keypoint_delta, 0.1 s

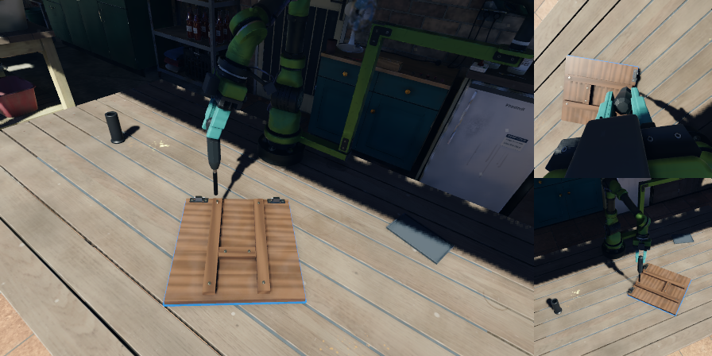R -99 335 586, -34 93 -15, -39 0 92, 29. Camera 593, 5 62 78, 100 -8 0

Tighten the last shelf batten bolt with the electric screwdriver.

R502510501488499527511499473
